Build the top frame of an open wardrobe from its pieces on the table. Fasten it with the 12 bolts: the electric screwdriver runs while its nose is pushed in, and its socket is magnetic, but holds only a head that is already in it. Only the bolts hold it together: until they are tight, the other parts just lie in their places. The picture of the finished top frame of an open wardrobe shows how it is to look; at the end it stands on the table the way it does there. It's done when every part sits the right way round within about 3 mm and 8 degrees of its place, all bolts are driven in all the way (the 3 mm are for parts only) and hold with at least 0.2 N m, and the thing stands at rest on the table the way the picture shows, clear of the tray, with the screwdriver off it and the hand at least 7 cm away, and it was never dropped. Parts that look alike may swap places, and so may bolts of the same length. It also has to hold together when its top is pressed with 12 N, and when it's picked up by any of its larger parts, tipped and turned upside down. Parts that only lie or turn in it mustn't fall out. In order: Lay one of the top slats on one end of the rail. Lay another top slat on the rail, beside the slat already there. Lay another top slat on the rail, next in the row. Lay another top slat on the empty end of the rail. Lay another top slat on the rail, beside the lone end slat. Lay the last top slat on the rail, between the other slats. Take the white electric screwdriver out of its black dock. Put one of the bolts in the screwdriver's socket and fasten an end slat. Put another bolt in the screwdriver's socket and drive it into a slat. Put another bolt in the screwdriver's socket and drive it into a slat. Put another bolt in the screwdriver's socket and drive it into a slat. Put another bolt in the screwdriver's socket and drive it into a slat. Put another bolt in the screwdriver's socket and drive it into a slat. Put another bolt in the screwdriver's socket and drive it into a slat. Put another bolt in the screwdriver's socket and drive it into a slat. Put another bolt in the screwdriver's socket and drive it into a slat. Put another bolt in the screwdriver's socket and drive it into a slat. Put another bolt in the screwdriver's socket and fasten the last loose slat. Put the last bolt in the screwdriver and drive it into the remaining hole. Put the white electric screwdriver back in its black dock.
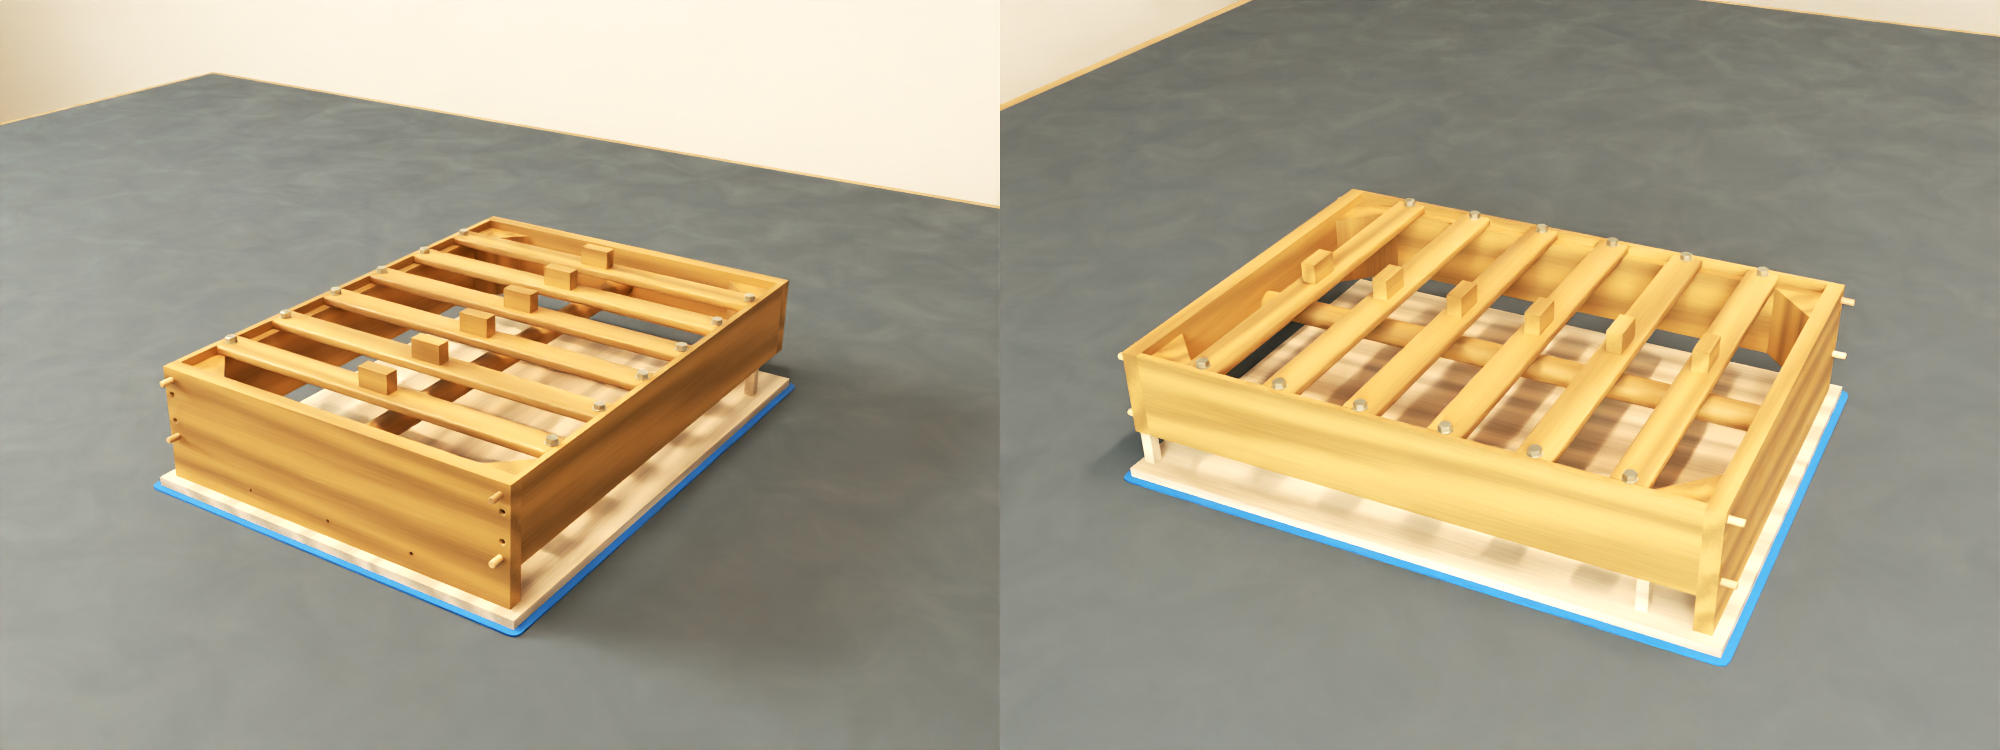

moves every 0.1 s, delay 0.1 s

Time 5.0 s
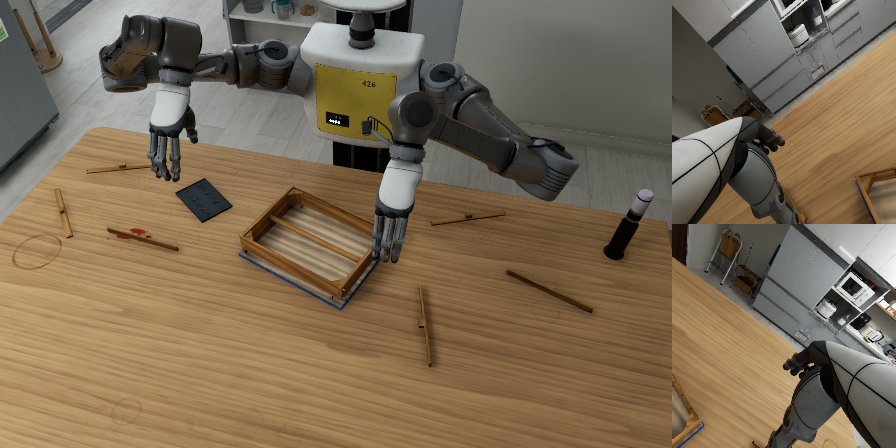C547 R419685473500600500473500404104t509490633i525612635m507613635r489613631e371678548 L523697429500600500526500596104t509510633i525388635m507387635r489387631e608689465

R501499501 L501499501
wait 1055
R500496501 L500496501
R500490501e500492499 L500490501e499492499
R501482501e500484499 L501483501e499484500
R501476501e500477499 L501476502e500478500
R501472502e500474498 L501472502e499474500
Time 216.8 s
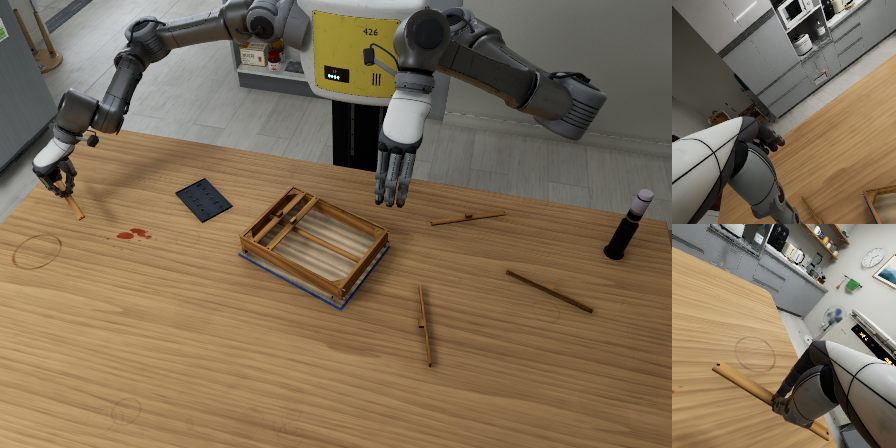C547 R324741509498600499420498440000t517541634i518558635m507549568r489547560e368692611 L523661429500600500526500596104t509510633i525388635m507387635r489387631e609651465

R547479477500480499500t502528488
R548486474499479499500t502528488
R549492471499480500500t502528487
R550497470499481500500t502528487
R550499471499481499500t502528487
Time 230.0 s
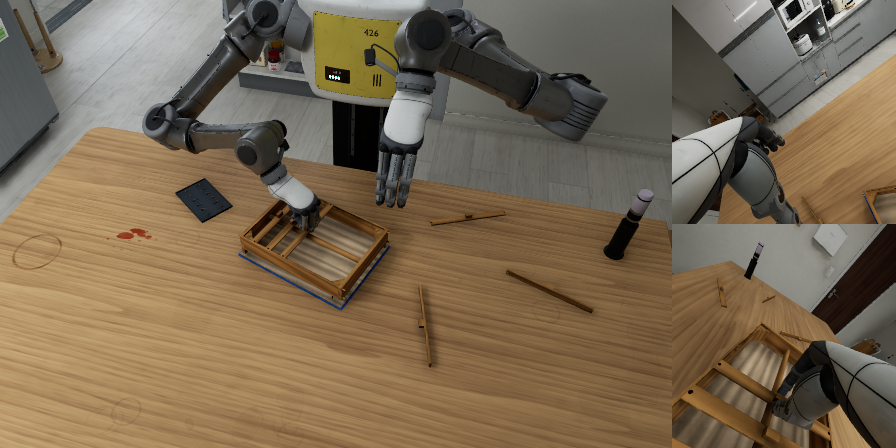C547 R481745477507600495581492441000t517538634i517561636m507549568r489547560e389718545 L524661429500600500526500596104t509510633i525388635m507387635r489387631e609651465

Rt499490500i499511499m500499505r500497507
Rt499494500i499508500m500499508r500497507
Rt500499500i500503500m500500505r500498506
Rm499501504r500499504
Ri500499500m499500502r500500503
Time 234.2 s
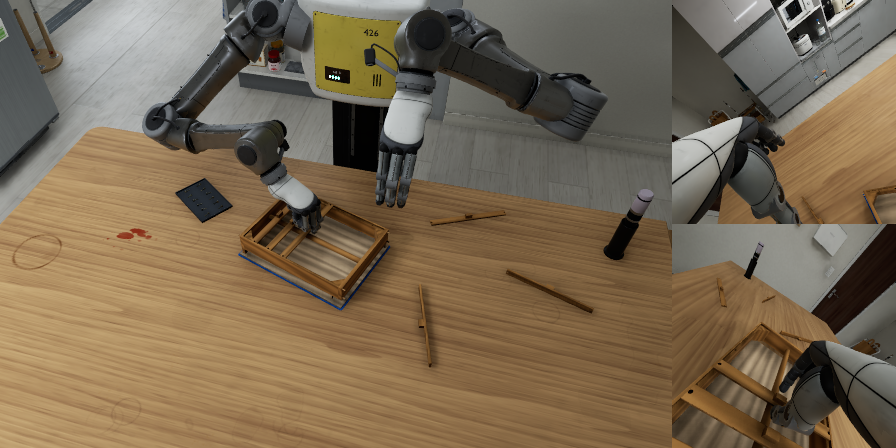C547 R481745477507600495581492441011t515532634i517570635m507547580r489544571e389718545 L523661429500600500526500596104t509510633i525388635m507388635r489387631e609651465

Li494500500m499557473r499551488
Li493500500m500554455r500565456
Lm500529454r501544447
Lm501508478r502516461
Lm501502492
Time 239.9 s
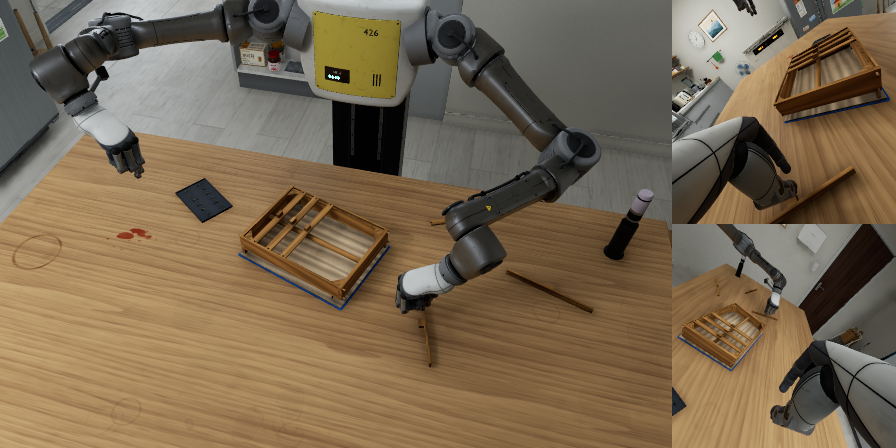C547 R390692471500600499581499441011t515532634i517570635m507547580r489544571e363667567 L541753424500600501600500500004t516466634i517439636m507453580r489457572e628696482

Lt501496500
Lt501496500
Lt500499500i500502500
Lt500495498i501508497m500500498r500500498
Lt501489496i502513495m500500496r500500497
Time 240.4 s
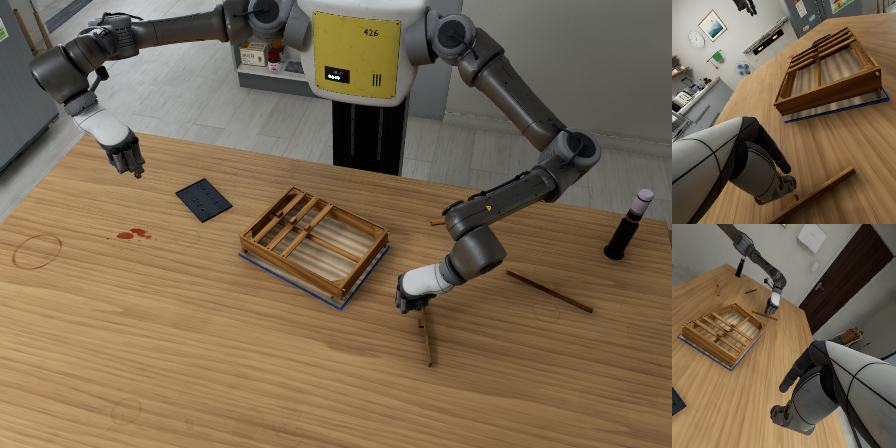C547 R390692471500600499581499441011t515532634i517570635m507547580r489544571e363667567 L541753424500600501600500500000t517461634i517440636m507453580r489457572e628696482

Lt501488496i502512495r500500497
Lt501487496i502511496m500500496r500500497
Lt501486495i502512495m500500497r500500497
Lt501488496i502511495m500500497r500500497
Lt499503502i499494502m499500506r500500504
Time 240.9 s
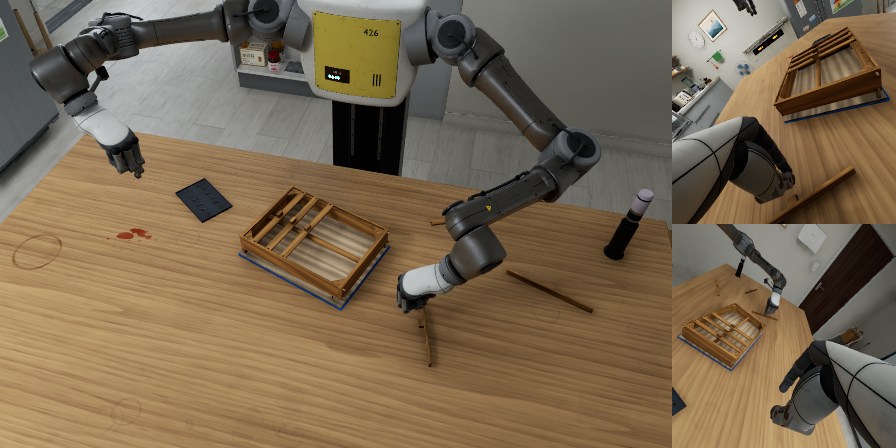C547 R390692471500600499581499441011t515532634i517570635m507547580r489544571e363667567 L541753424500600501600500500000t517457633i518446634m507453574r489457566e628696482

hold
L500501501
L500508500
L501515500r500500501
L503518500
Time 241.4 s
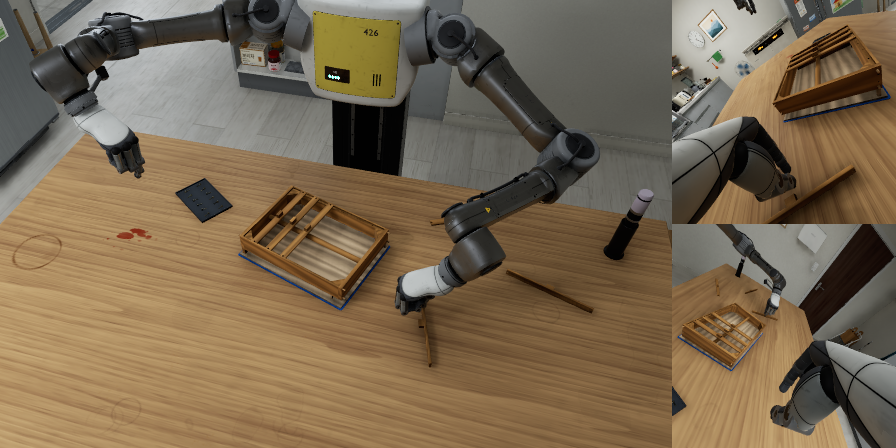C547 R390692471500600499581499441011t515532634i517570635m507547580r489544571e363667567 L541755423500600501600500500000t517460635i517440636m506453581r489457571e627697482

L505515500
L507508501499500500500
L508502501
L509499501
L508499501
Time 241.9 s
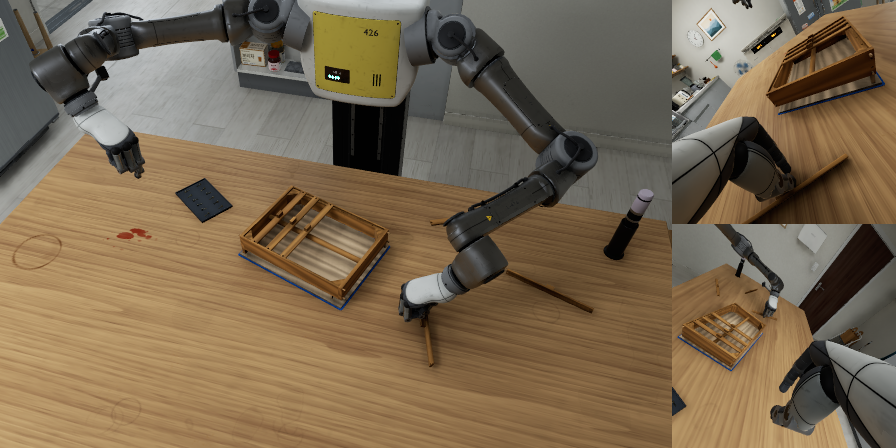C547 R390692471500600499581499441011t515532634i517570635m507547580r489544571e363667567 L544760423500600500600500500000t517460635i517440636m506453581r489457572e628699484

L508499500
L507498500
L506493501
L505487500t500501500i500498500
L508484496500499500500t499505500i499495500
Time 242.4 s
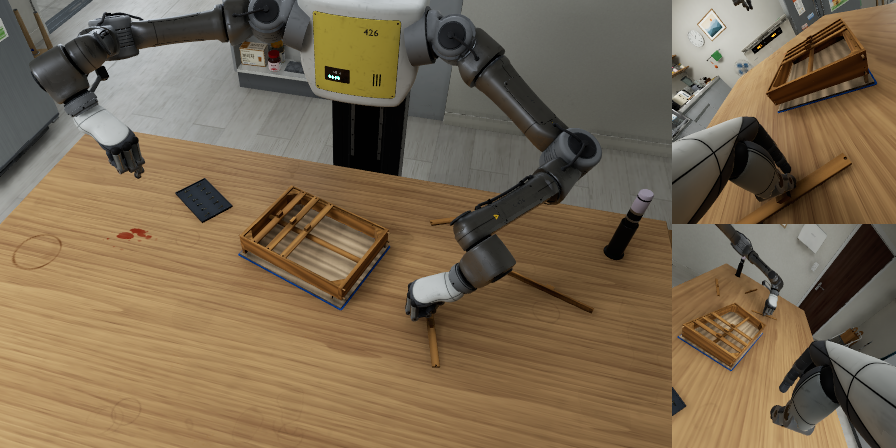C547 R390692471500600499581499441011t515532634i517570635m507547580r489544571e363667567 L547759423500600500600500500000t517460635i517440636m506453581r489457572e630698485

L513484491500498500500t500501500i500499500
L516487489500497500500t499503500i499497500
L515490489500497500500t499505500i499494500e501491497
L510494493t499507500i499492500
hold
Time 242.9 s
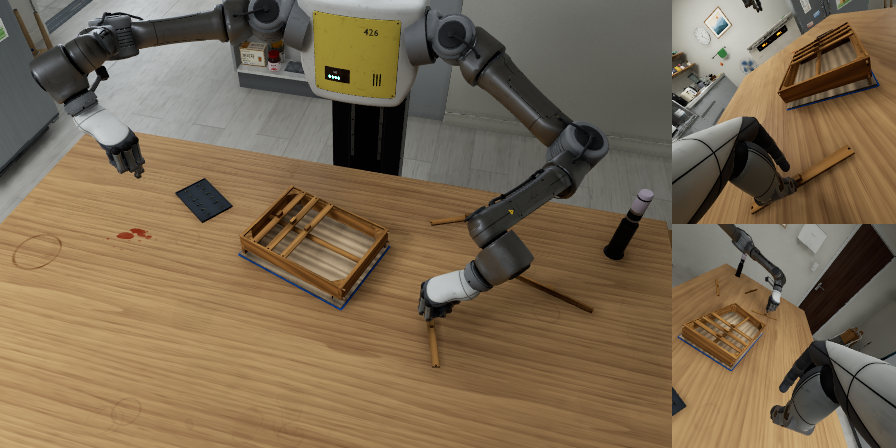C547 R390692471500600499581499441011t515532634i517570635m507547580r489544571e363667567 L553752418500600500600500504006t516465635i517434635m506453581r489457572e632694485

hold
hold
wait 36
L499502501
L497508501500501500500
L495513501
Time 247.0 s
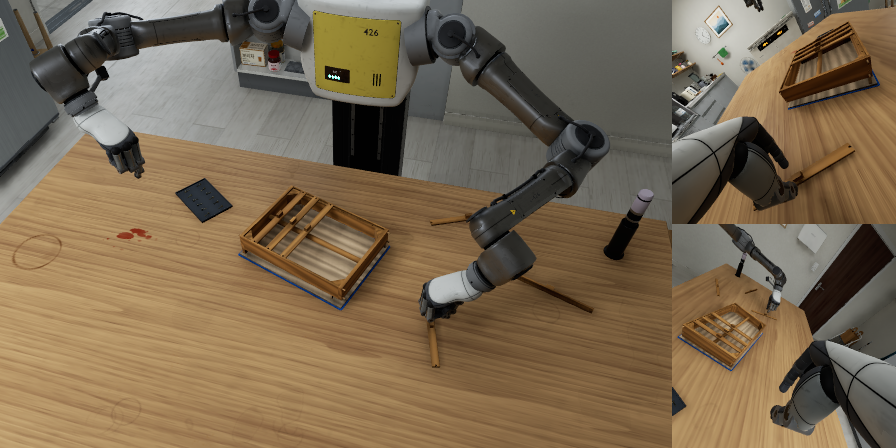C547 R390692471500600499581499441011t515532634i517570635m507547580r489544571e363667567 L553752418500600500600500504011t515469635i516430636m506453581r489457572e632693485

L496514500500501500500
L498512501
L499511502
L500508502
L501504501
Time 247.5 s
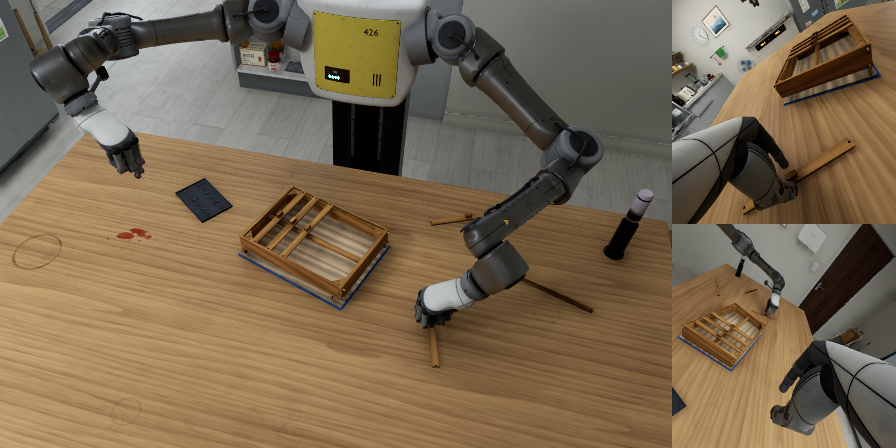C547 R390692471500600499581499441011t515532634i517570635m507547580r489544571e363667567 L552759418500600500600500502011t515469635i516430636m506453581r489457572e630697484

hold
hold
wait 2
Lt501495500i500504500
Lt501493500i500506500
Li500506500
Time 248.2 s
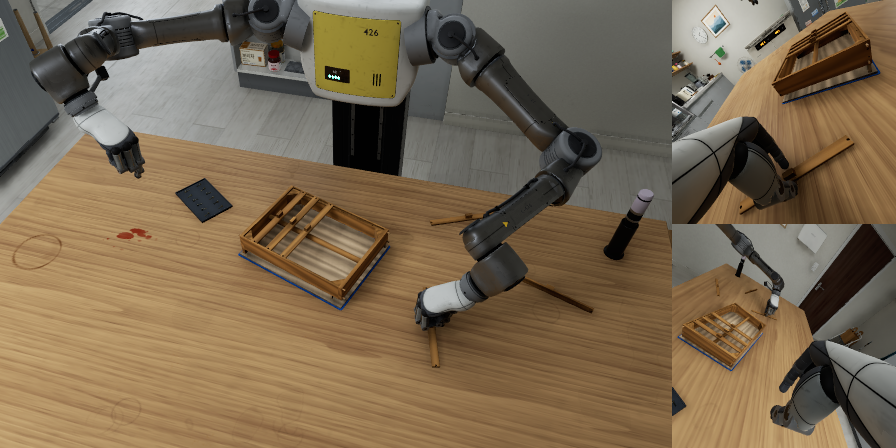C547 R390692471500600499581499441011t515532634i517570635m507547580r489544571e363667567 L552760418500600500600500502008t516466635i516432636m506453581r489457572e629697485

Lt501494500i501506500
Lt501495500i501506500
Lt501495500i501506500
Lt501496498i501505498
Lt502485494i503516493m500500497r500500498
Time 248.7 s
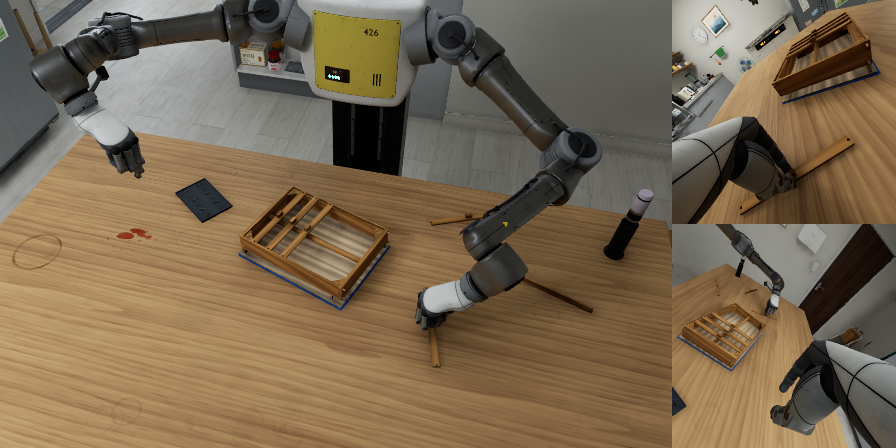C547 R390692471500600499581499441011t515532634i517570635m507547580r489544571e363667567 L552760418500600500600500502000t517460635i517439637m506453581r489457572e629697485

Lt503474489i505525488r500500497
Lt503470487i505528486m501500496r500500497
Lt503471487m501500497r500500497
Lt503472487m500500497r500500497
Lt503472487m500500497r500500497
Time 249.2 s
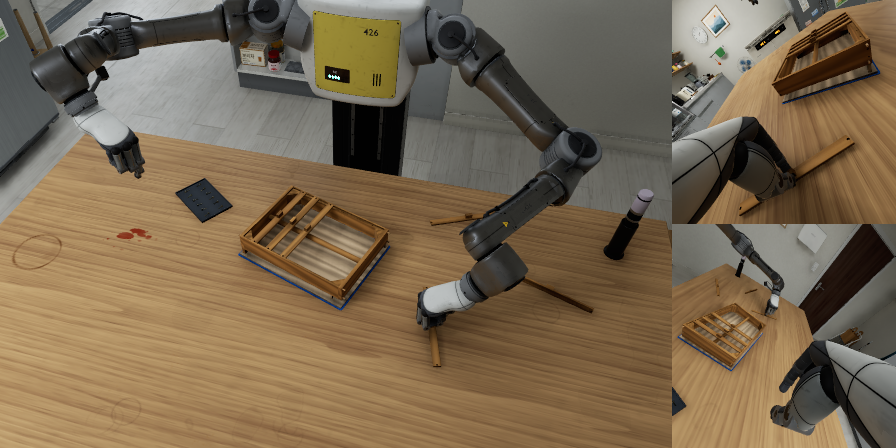C547 R390692471500600499581499441011t515532634i517570635m507547580r489544571e363667567 L552760418500600500600500502000t517458634i517441635m507453576r489457567e629697485

Lt503472487m500500497r500500497
Lt503472487m500500497r500499497
Lt503472487m500500497r500499497
Lt503472487m500500497
Lt503472487m500500497r500499498
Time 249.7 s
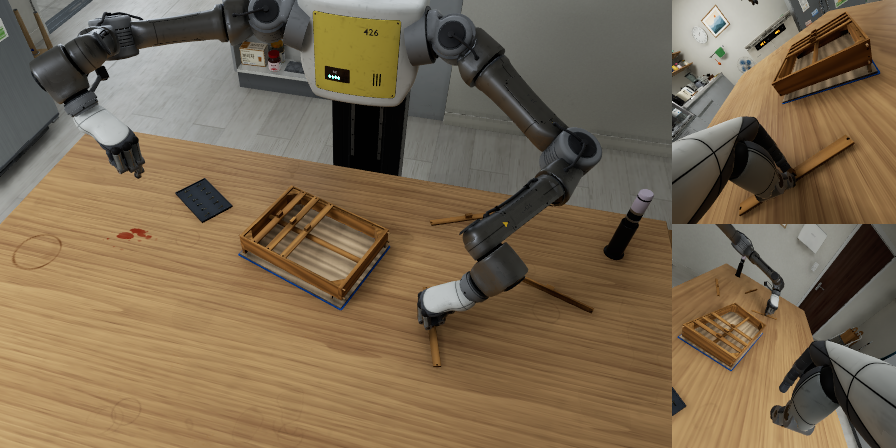C547 R390692471500600499581499441011t515532634i517570635m507547580r489544571e363667567 L552760418500600500600500502000t517458634i517440635m507453571r489456562e629697485

Lt503472487m500499497
Lt503472487r500499499
Lt503472487r499498499
Lt503472487
Lt503472487
Lt503472487
Lt503472487
L500497501t503472487
L500490501t503472487
